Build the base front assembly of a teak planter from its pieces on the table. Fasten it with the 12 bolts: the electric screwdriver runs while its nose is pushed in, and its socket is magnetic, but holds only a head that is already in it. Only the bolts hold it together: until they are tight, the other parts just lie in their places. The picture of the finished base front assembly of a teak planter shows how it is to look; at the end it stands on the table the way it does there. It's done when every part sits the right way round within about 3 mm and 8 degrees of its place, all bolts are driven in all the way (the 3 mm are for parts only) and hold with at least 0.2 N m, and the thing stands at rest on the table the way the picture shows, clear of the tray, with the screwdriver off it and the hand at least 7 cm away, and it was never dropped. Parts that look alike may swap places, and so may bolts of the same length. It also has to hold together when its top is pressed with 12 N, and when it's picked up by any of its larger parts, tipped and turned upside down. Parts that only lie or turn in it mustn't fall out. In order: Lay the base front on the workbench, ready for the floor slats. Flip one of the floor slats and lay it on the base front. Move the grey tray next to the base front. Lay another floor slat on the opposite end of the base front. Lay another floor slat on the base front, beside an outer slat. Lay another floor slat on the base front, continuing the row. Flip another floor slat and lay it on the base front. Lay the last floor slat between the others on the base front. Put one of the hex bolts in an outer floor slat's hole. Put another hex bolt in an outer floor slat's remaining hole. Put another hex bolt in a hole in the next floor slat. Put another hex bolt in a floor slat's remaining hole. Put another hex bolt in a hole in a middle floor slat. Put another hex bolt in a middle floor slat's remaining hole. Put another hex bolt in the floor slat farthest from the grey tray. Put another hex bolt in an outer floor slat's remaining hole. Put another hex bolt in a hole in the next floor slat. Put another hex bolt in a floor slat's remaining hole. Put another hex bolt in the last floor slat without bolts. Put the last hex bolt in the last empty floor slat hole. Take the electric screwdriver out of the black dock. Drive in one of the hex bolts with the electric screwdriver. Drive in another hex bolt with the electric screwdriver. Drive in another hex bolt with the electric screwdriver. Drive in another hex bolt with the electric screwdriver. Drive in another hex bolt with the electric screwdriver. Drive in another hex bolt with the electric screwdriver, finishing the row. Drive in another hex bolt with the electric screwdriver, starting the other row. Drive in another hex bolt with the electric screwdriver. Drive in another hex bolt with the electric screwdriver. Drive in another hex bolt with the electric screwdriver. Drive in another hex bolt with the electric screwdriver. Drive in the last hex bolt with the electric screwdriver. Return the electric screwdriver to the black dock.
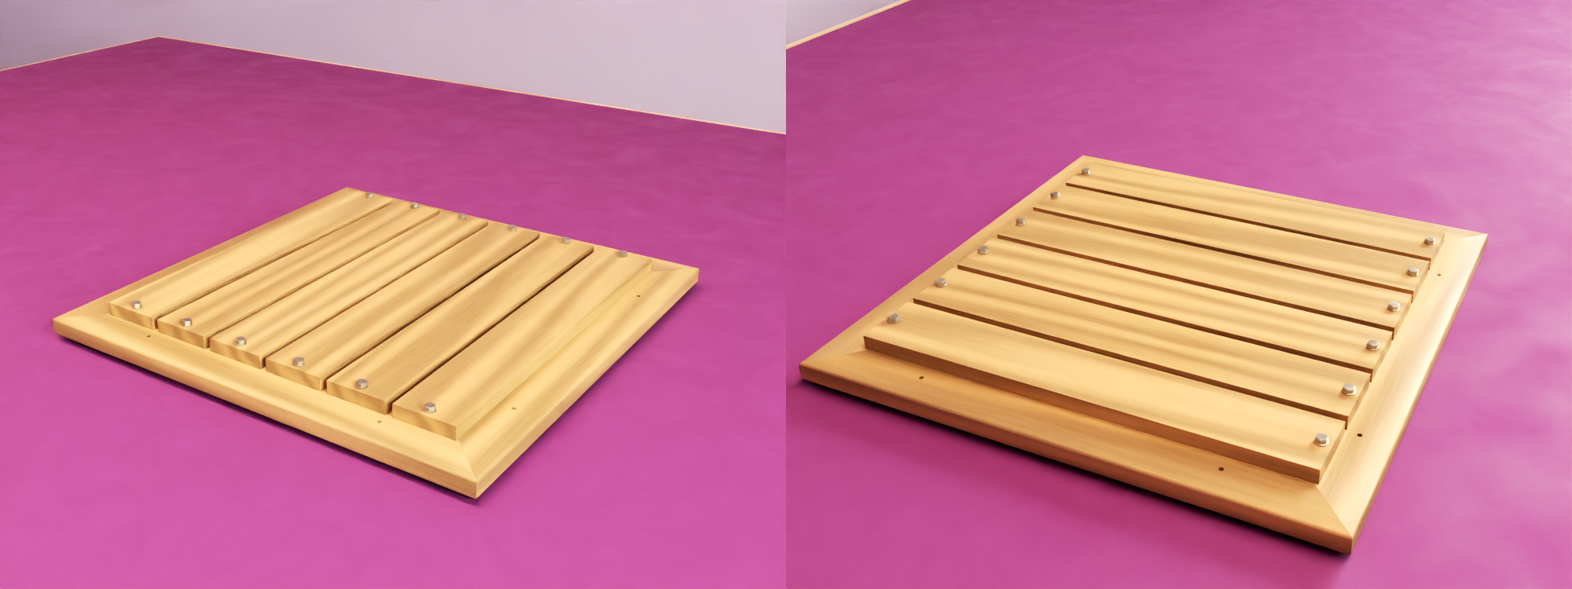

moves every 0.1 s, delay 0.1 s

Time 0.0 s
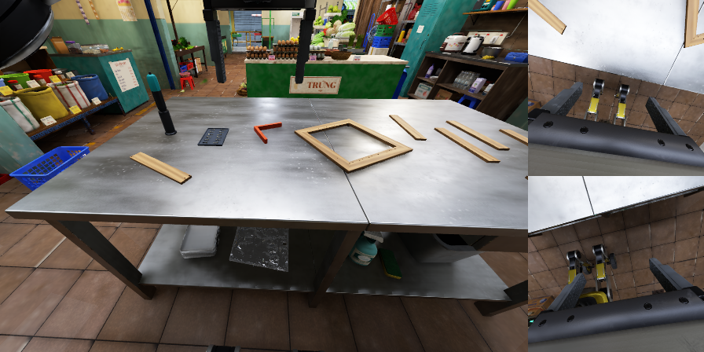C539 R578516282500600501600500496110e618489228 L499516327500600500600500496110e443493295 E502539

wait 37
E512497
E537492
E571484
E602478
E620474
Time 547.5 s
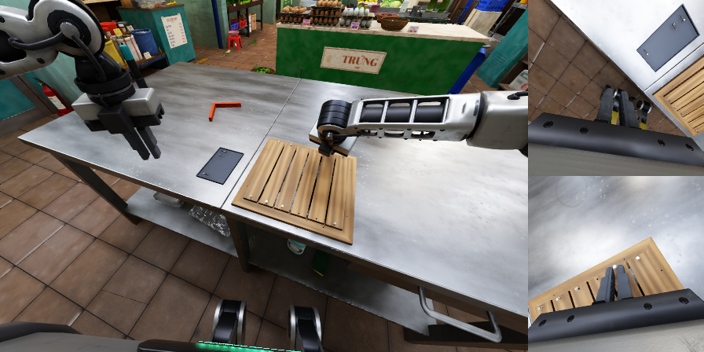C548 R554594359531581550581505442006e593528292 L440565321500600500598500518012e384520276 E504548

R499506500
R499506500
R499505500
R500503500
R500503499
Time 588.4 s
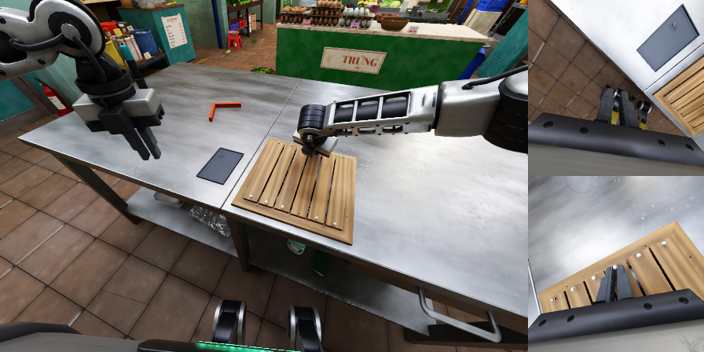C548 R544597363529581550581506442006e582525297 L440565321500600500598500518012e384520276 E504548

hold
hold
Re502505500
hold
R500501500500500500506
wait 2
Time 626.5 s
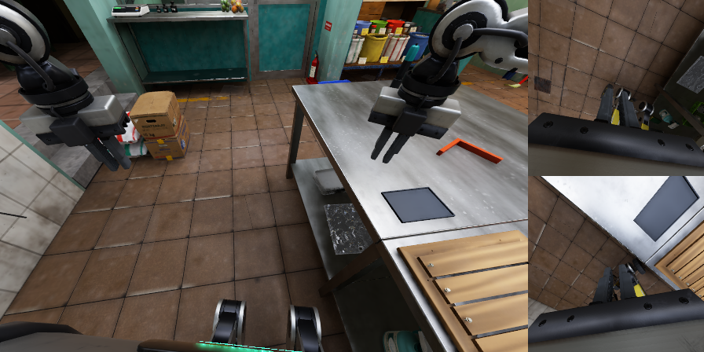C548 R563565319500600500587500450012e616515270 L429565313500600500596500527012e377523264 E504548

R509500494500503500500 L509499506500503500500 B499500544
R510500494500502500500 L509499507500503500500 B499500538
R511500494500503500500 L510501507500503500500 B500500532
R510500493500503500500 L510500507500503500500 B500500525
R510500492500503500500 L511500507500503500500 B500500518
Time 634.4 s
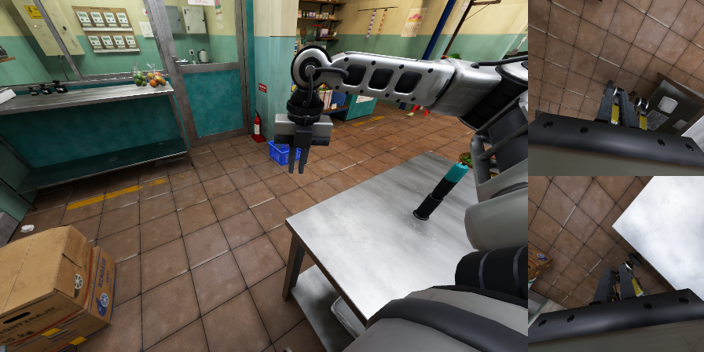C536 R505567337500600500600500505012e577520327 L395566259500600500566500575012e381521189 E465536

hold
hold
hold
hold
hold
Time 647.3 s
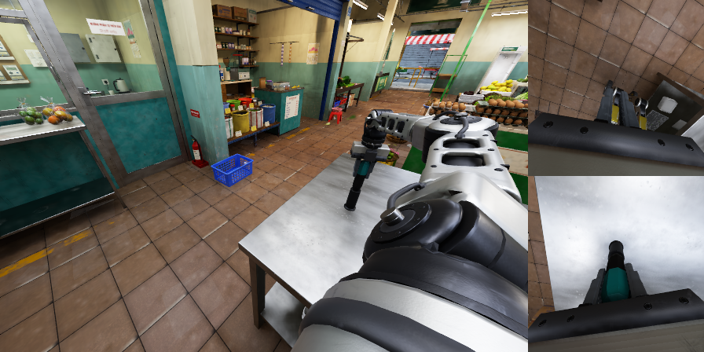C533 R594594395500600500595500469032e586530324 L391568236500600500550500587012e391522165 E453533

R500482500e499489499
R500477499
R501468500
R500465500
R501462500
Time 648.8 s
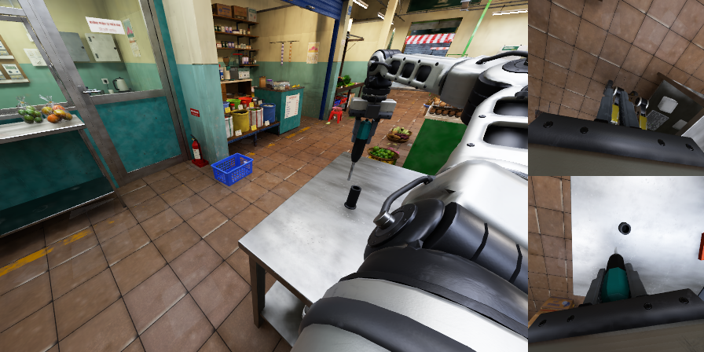C533 R577557386500600500595500469032e588511316 L391567236500600500550500587012e391523165 E453533

R452498474
R452498474
R452497474
R451497475e495492500
R451498475
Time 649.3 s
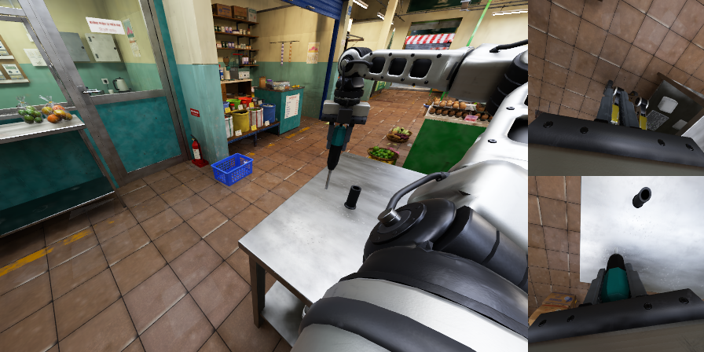C533 R552556372500600500595500469032e591506311 L391567236500600500550500587012e391523165 E453533

R452499475
R452498475
R452499475
R452499475
R452498476
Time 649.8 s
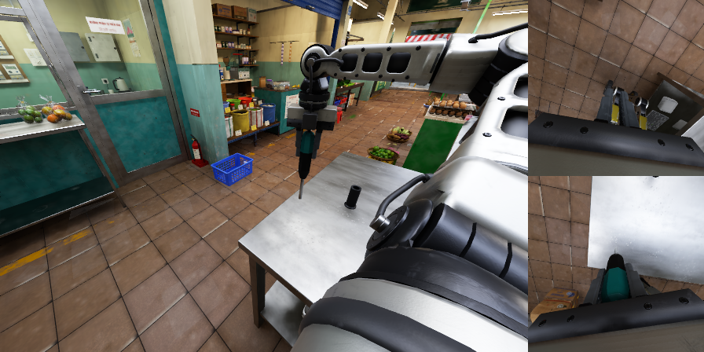C533 R525556358500600500595500469032e584502316 L391567236500600500550500587012e391523165 E453533

R452497475
R451498474
R451498474
R451498475
R452499476
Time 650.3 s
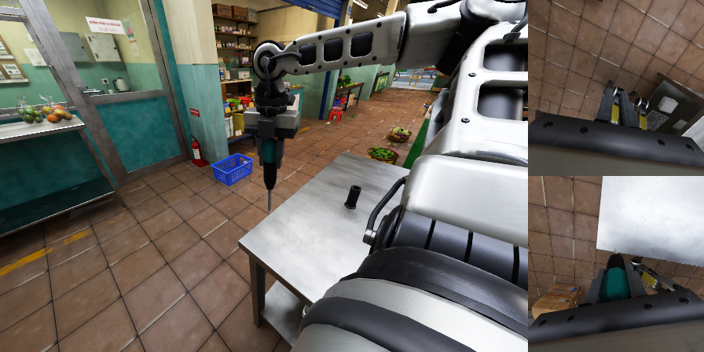C533 R500555344500600500595500469032e567490320 L391567236500600500550500587012e391523165 E453533

R455498478e462485505
R462497481e470495507
R474498487e481501508
R485499493500500501500
hold
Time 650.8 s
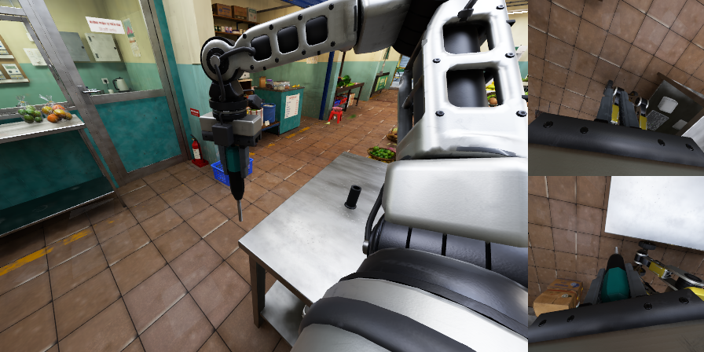C533 R484555335500600500595500469032e554486322 L391567236500600500550500587012e391523165 E453533

hold
hold
hold
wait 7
B497500500
B490500500
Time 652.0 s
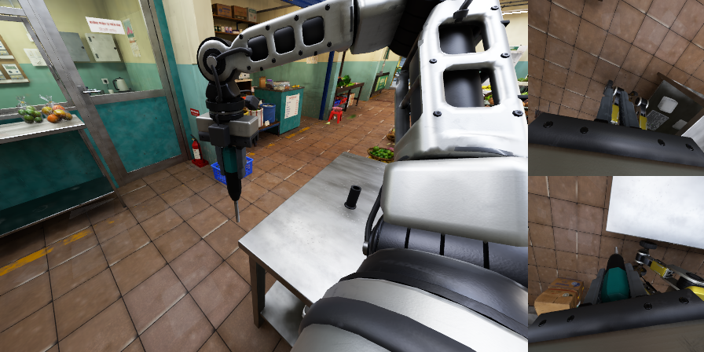C533 R483555335500600500595500469032e553486322 L391567236501600500550500587012e391523165 E453533

B480500500
B471500500
B463500500
R500498499 B455500500
B448500501
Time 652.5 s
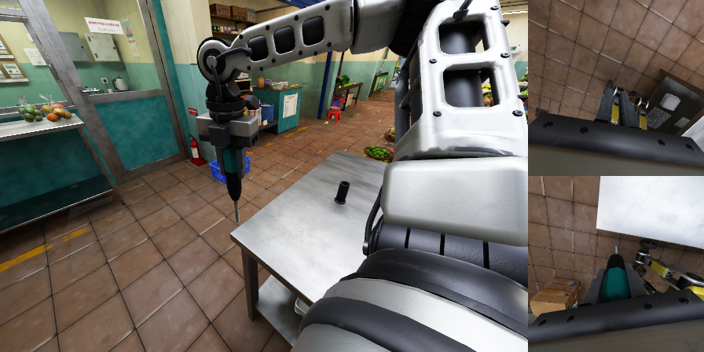C533 R483555335500600500595500469032e551486324 L391567236501600500550500587012e390523166 E453533

B443500501
B438500500
B434500500
B431500500
B430500501
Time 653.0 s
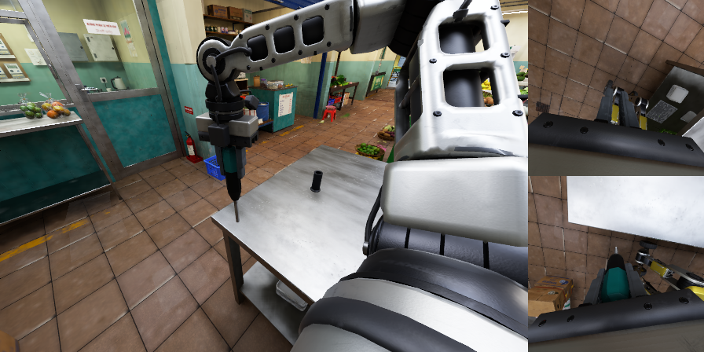C533 R483555335500600500595500469032e553486322 L391567236501600500550500587012e391523165 E453533

L500500499 B429500501
B429500501
L500500500 B431500500
B434500500
B439500500
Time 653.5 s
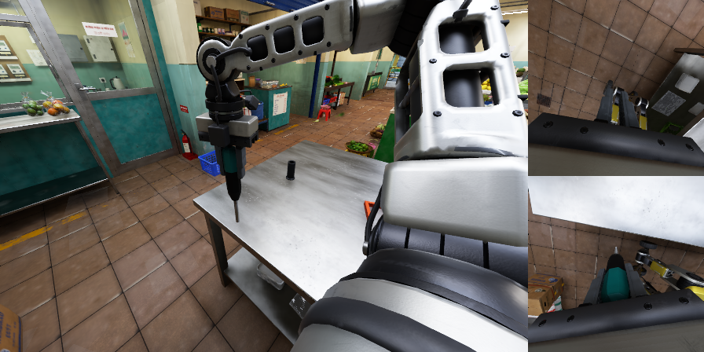C533 R483555335500600500595500469032e553486322 L391567236500600500550500587012e391523165 E453533

B444500500
L500500500 B450500500
B456500501
B464500501
B472500500
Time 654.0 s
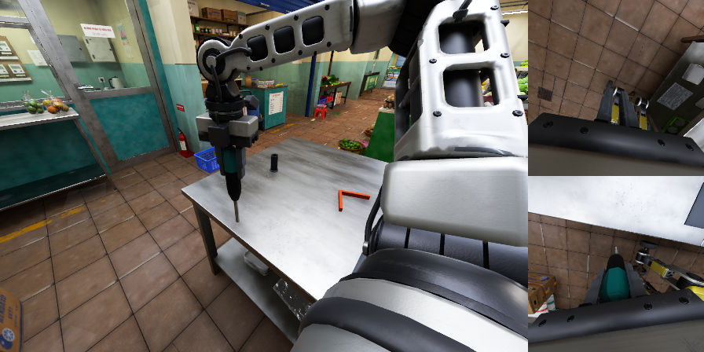C533 R483555335500600500595500469032e551486324 L391567236500600500550500587012e390523166 E453533

B481500500
B490500500
B497500498
R502500501 L500501503 B500500493
R507499502500501500500 L501500507500502500500 B501500485
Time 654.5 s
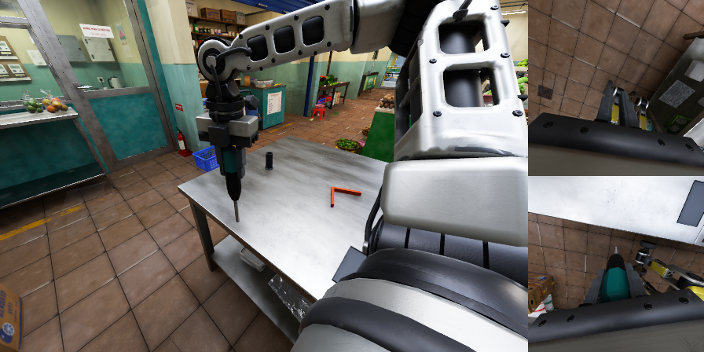C533 R483555335500600500595500469032e553486322 L391567236500600500550500587012e392523164 E453533

R512499502500503500500 L502500512500503500500 B500500476
R514499503500504500500 L503500515500503500500 B500500467
R516499503500504500500 L504500515500504500500 B500500460
R515498502500504500500 L503499514500504500500 B500500453
R515499501500503500500 L503500514500503500500 B500500446
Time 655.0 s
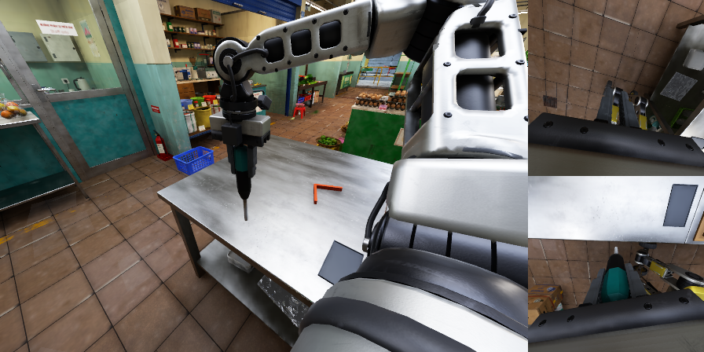C533 R490555336499600500593501464032e557488323 L392567243501600500555500584012e391522168 E453533

R514499502500503500500 L503500513500503500500 B501500439
R513499502500503500500 L503500512500503500500 B501500434
R511499501500503499500 L503500511500503500500 B501500429
R510498500500503499500 L503500510500503501500 B501500425
R509498500500502500500 L503500508 B501500422
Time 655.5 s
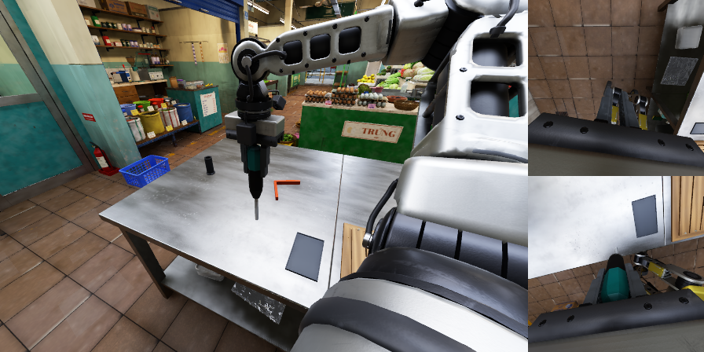C533 R496555337500600500591500459032e563491323 L394567249501600500559500581012e390521174 E453533

R508499501500502500500 L503500507501502500500 B501500419
R507499500 L502499506 B501500417
R505499500 L501499505500501500500 B502500416
R503499500500501500500 L501500503500501500500 B502500416
B501499416
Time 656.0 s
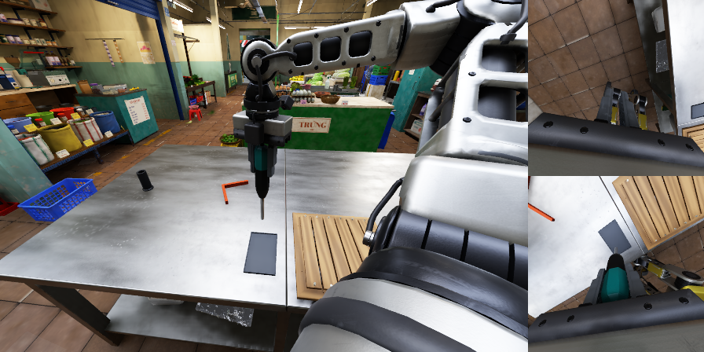C533 R500555338500600500590500456032e570493320 L395567253501600500562500579012e388521181 E453533

B501499418
R499498499 L500499498 B501500420
R496498499500499500500 L498500496500499500500 B501500424
R494498499 L497500494e501497494 B501500428
R493499499500498500500 L498500493500498500500 B501500432
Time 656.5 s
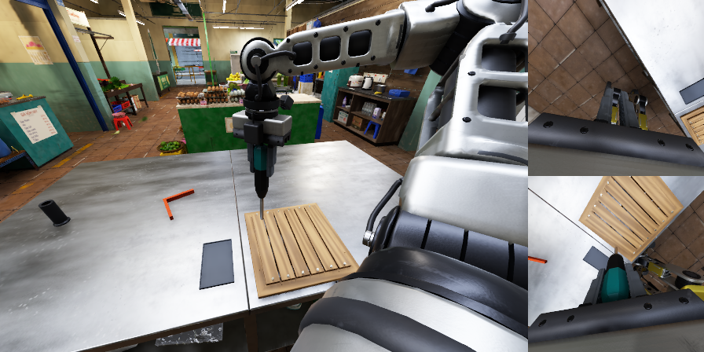C533 R499555337500600500590500456032e569492320 L394567252501600500561500579012e389521180 E453533

R492499499500498500500 L498500493500498500500 B501500437
R491499499501497500500 L498500491500498500500 B501500444
R489498499501497500500 L497500489500497500500 B501500451
R488499498500497500500 L497500487500497500500 B500500458
R487499498500497500500 L497500487500497500500 B500500465
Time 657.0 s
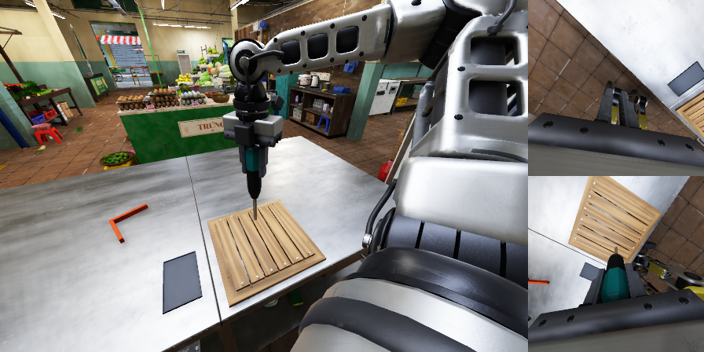C533 R494555337499600500592501461032e564490321 L393567246501600500557500582012e389521175 E453533

R487499498500497500500 L497500487500497500500 B500500473
R485498497500497500500 L497500486500496500500 B501500481
R484498497500496500500 L496500484500496500500 B500500490
R484499497500496500500 L497500484500496500500
R487499497500497500500 L498500486500497500500
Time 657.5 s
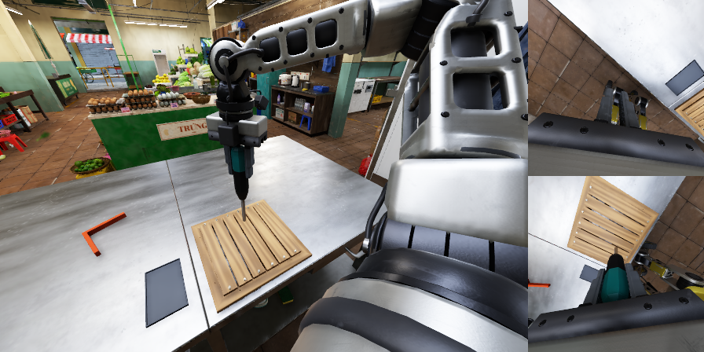C533 R486556336500600500594500467032e556487322 L392567239501600500552500586012e391523168 E453533

R491498498500498500500 L499500490500498500500
R495499499 L499500495
hold
hold
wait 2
L500500499
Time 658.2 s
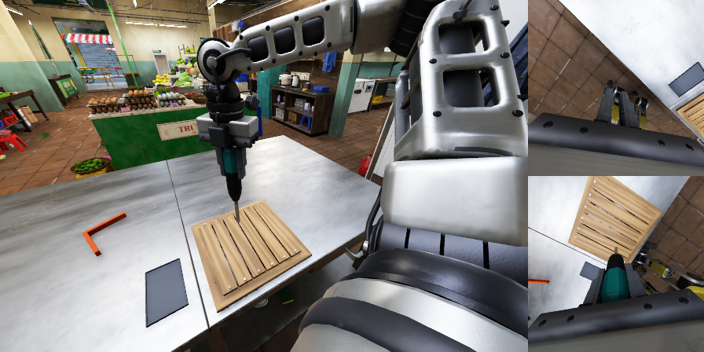C533 R483555335500600500595500469032e553486322 L391567236501600500550500586012e391523165 E453533

R499499500500499500500
R500499500500500500500 L500500500
hold
hold
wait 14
L501500500500500500488
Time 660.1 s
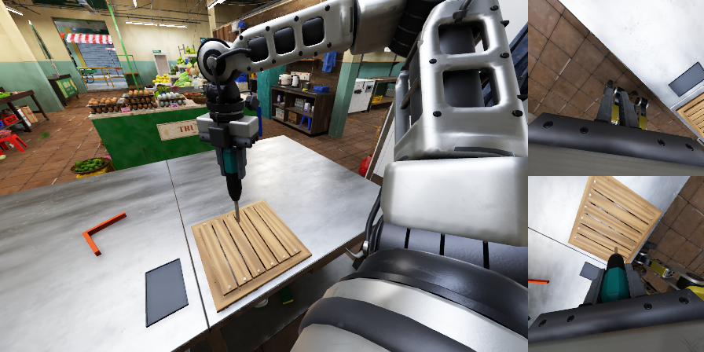C533 R483556335500600500595500469032e553486322 L391567236501600500550500586012e391523165 E453533

L503501503501499499500
L506504508501497498500
L514509518503494497500
L523514528504491495500
L529517535505488492500
